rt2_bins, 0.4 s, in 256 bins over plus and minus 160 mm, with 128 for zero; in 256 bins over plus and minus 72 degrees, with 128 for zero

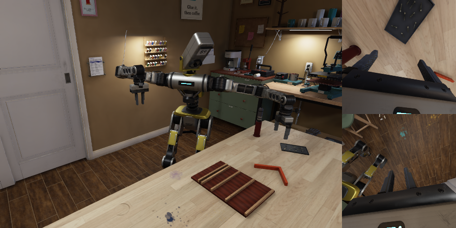R 384 -225 255, 0 0 -100, 77 -64 0, 27. L 202 635 112, 0 -1 -100, 93 37 0, 110. Base. Camera 1525 429 679, -87 -34 -36, -36 93 0

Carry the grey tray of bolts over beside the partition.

0 128 128 128 128 128 128 192 105 182 109 129 128 99 0 128 128 128
